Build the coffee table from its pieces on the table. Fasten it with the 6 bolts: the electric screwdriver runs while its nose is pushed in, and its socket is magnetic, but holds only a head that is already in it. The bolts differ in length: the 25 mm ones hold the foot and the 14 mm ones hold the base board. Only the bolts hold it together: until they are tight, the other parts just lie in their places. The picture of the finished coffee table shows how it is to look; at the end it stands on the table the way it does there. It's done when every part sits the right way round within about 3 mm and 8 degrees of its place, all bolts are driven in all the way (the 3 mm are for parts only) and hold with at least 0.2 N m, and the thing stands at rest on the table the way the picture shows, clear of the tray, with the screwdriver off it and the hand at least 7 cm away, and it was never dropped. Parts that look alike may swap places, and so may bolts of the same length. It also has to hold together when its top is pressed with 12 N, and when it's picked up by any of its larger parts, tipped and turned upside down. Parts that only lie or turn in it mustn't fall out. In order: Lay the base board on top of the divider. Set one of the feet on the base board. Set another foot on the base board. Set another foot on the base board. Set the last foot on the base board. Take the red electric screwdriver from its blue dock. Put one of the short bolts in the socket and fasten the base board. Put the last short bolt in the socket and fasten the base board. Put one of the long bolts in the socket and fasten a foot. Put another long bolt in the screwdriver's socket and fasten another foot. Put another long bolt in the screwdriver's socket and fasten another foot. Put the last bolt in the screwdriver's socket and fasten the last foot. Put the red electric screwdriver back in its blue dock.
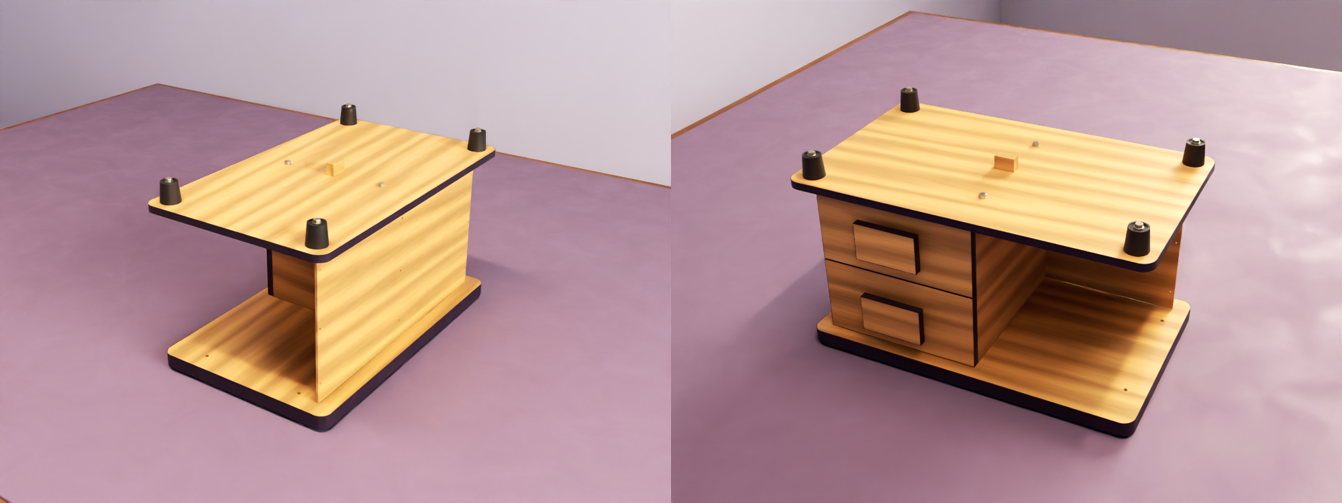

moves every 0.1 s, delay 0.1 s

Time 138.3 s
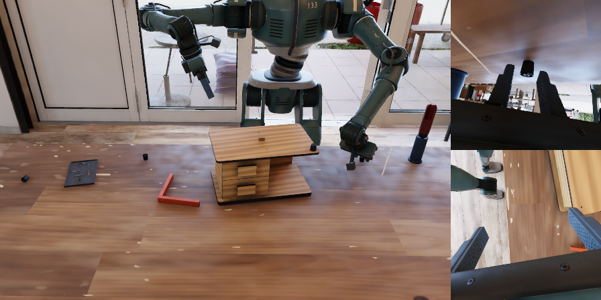C532 R489623541537593506516500401110e435579605 L627685536544573552424500565032e643603555

L500505501
L500505501
L499505501
L499505500
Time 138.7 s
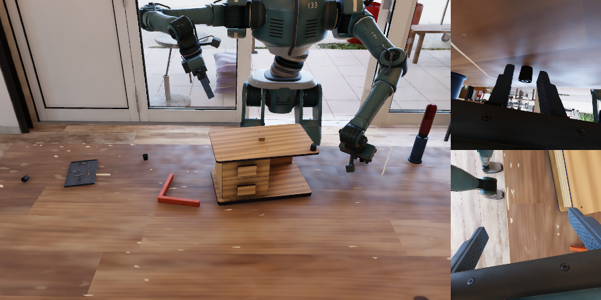C532 R489623541537593506516500401110e435579605 L627687536544573552424500565032e643604555

L500500500
hold
hold
hold
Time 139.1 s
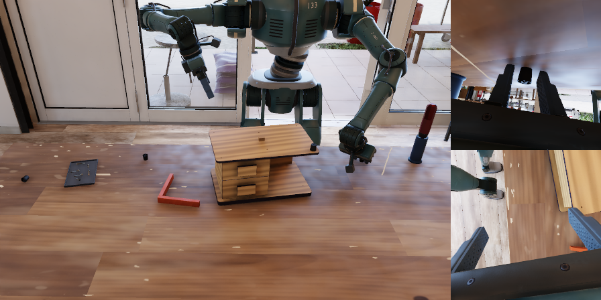C532 R489623541537593506516500401110e435579605 L627688536544573552424500565032e643605555

hold
hold
L500500500500500500468
L499500500
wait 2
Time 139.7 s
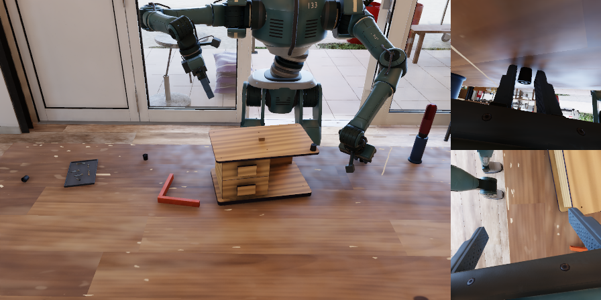C532 R489623541537593506516500401110e435579605 L627688536544573552424500565021e643605555

hold
hold
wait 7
L500499500497499503500
L500498500494499506500
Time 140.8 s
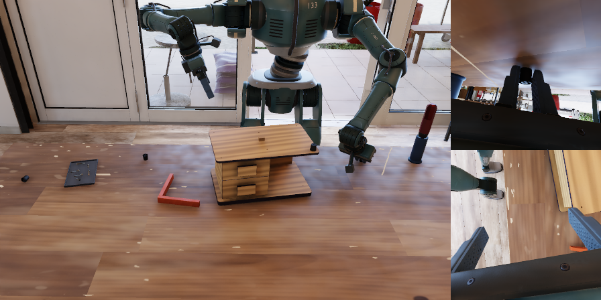C532 R489623541537593506516500401110e435579605 L627688536544573552424500565018e642605555

L501495500487500511500
L501493499481500516500
L500493500477500520500
L500495501476500521500
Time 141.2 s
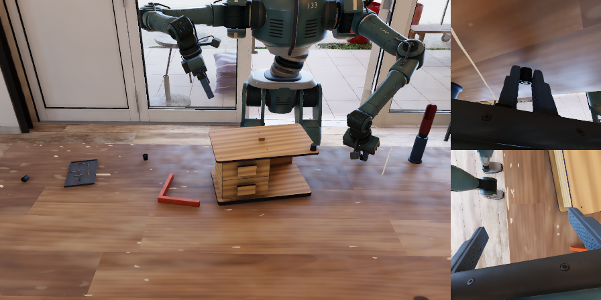C532 R489623541537593506516500401110e435579605 L627686536529590533424500565018e657598559

L500497501476500522500
L500499500476500522500
L499501499476500522500
L498501499475500521500
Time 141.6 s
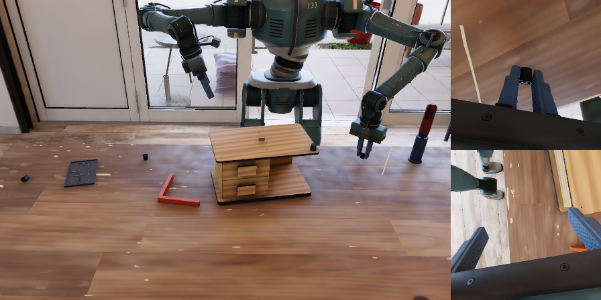C532 R489623541537593506516500401110e435579605 L627684536499600498424500565018e679593574

L499501499475500521500
L499501500475500521500
L500502500478500520500
L500504500481500517500
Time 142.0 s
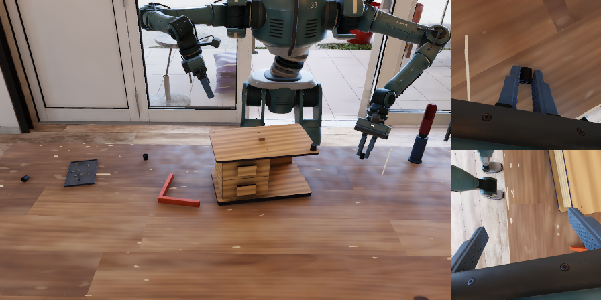C532 R489623541537593506516500401110e435579605 L626685536470588463424501564018e692595593

L500504500487500512500
L500503501492500507500
L501501500496500503500
L501501500498500501500
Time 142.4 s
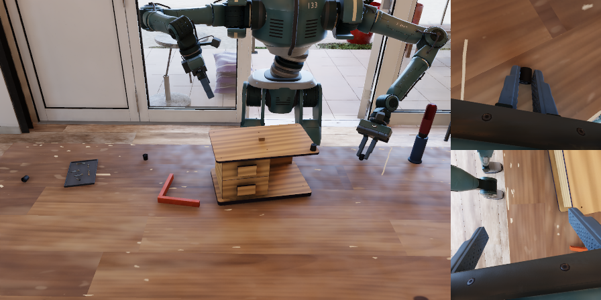C532 R489623541537593506516500401110e435579605 L626686536457575450424500565018e695598603

hold
hold
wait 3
L499502500
L499503500
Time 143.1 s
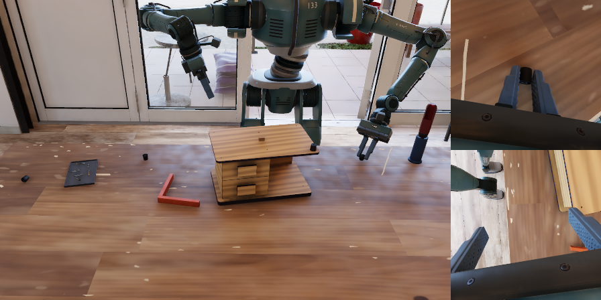C532 R489623541537593506516500401110e435579605 L627686536457574449424500565018e695599604

L500504500
L500504500e499505502
L500504499
L500504499
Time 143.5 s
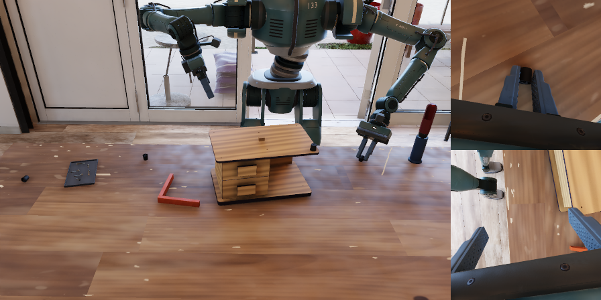C532 R489623541537593506516500401110e435579605 L626687536457574449424500565018e695601604

L500500500
hold
hold
hold
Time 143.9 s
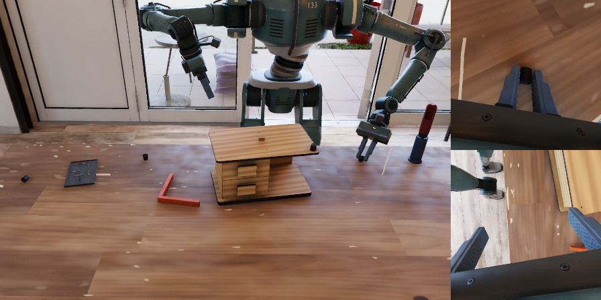C532 R489623541537593506516500401110e435579605 L626687536457574449424500565018e695601604

hold
hold
L501500499500500500515
L501500499500500500510
hold
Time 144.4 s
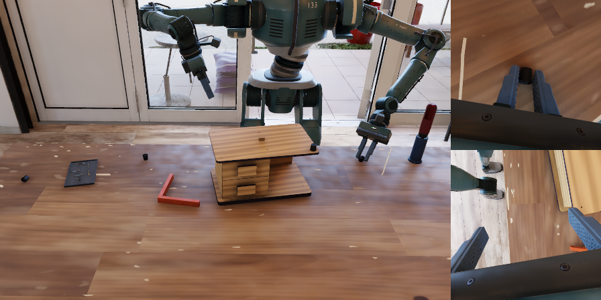C532 R489623541537593506516500401110e435579605 L626687536457574449424500565025e695601604

hold
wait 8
L500500500501500500500
L500498500504500497500
L500497499508500493500e498494489
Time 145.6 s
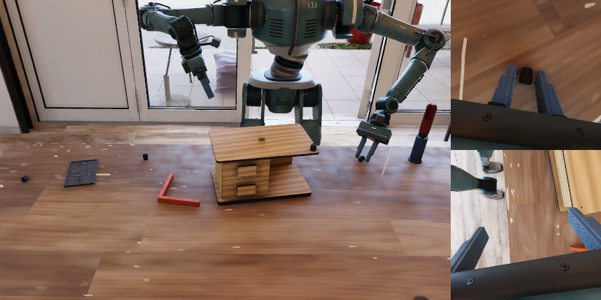C532 R489623541537593506516500401110e435579605 L626687536457575449424500565028e695601604

L500496499515500487500
L500496500521500483500
L500497501524501480500
L500500501525501479500
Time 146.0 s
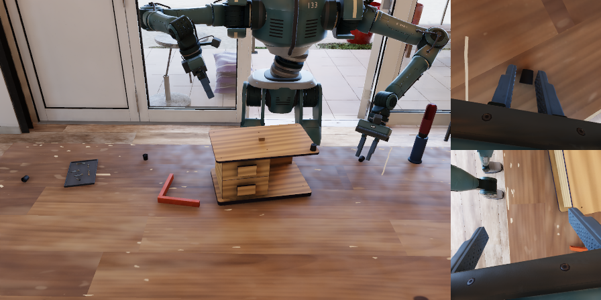C532 R489623541537593506516500401110e435579605 L627686536471589465423500564028e692598595

L501501500525500478500
L501500500525500478500
L500500501525500477500
L500501501525500477500
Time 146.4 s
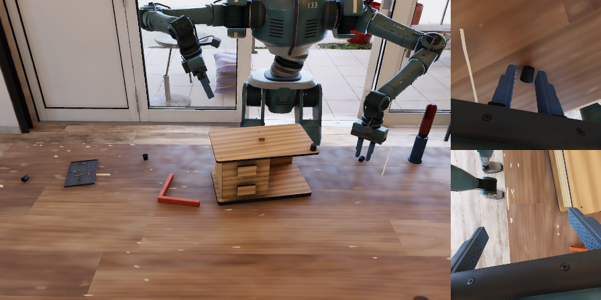C532 R489623541537593506516500401110e435579605 L627686536500600501424499565028e681598577

L500501500525500478500
L500500500524500479500e443507466
L499500500521500482500
R500500500 L499499499516500485500
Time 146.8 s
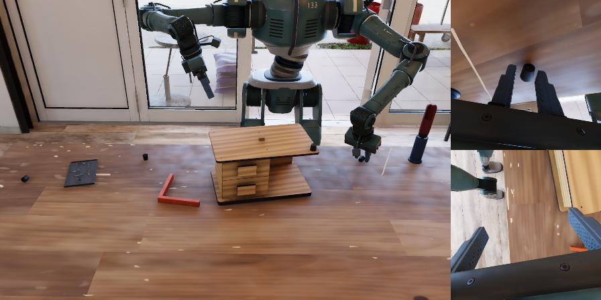C532 R489623541537593506516500401110e435579605 L627686536530588536424499565028e659601561

L500500500511500489500
L500501500507500493500
hold
hold
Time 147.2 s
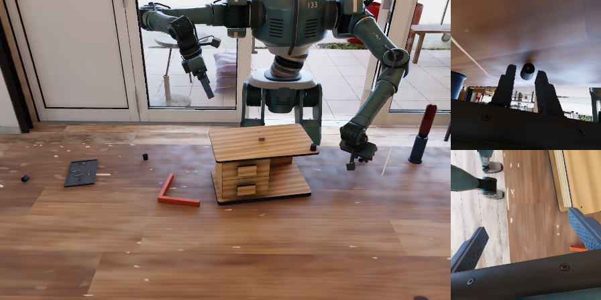C532 R489623541537593506516500401110e435578605 L627686536544574552424500565028e644606556

hold
hold
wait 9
L500502502
L499504502
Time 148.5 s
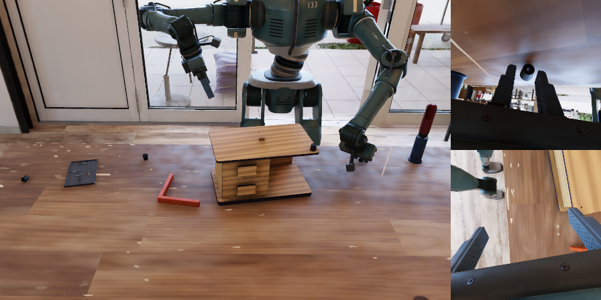C532 R489623541537593506516500401110e435578605 L627686536544573552424500565028e644606556

L499505502
L500505501
L501505500
L500500500
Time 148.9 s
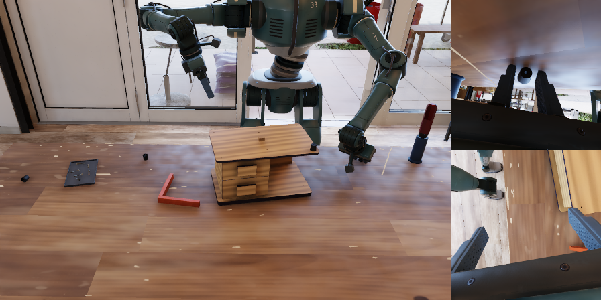C532 R489623541537593506516500401110e435578605 L626688537544573552424500565028e643607556

L501500500
hold
hold
L500500500
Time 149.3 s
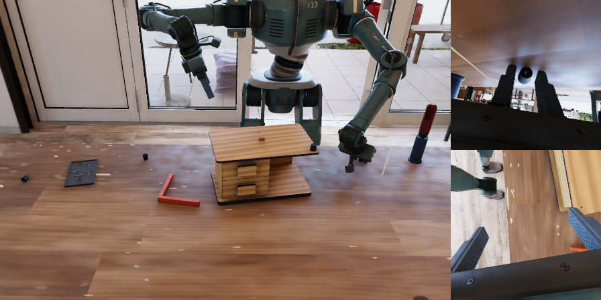C532 R489623541537593506516500401110e435579605 L627688537544573552424500565028e644607556

hold
L500500500500500500473
hold
hold
hold
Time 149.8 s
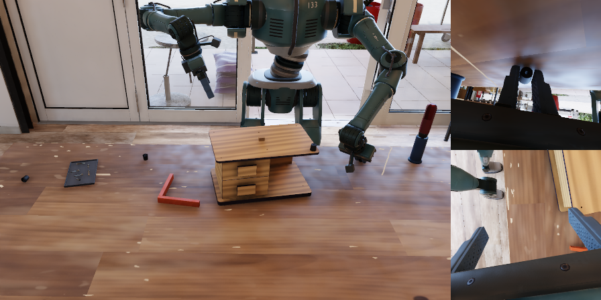C532 R489623541537593506516500401110e435578605 L627688537544573552424500565017e644607556

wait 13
L500499500
L500495500
L499489500
L497478500499501502500
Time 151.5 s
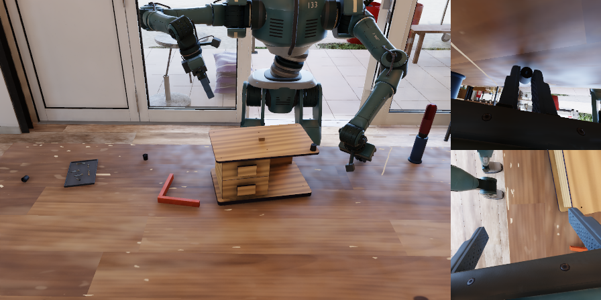C532 R489623541537593506516500401110e435578605 L627686537544573552424500565017e644606556

L495468500496502503500
L491460499493503506500
L486456498491504509500
L483454497490505510500
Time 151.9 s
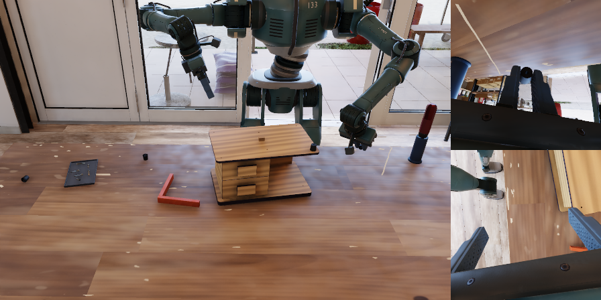C532 R489623541537593506516500401110e435578605 L623672536541580544426500567017e652598556

L482454497491505510500
L481453497491505510500
L480454497491505511500
L480456497490506511500
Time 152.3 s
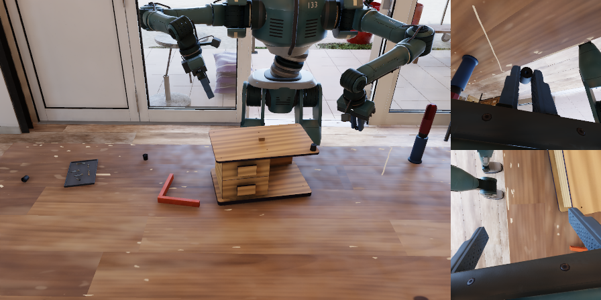C532 R489623541537593506516500401110e435578605 L615652535530591528432500573017e660586558

L480460497489506513500
L477469496488507515500
L473478496487508518500
L469488495486509521500
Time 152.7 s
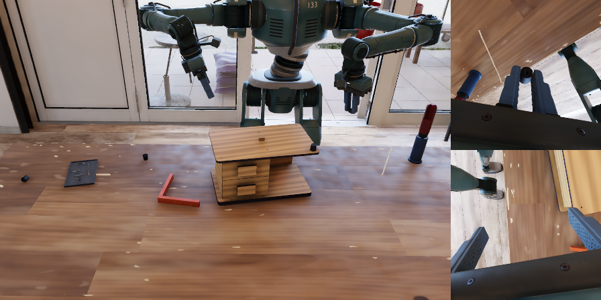C532 R489623541537593506516500401110e435578605 L606637534513599510439500579017e666579561

L467494495485510524500
L466498495485511525500
L465499496486511526500e518513515
L464499496487511527500
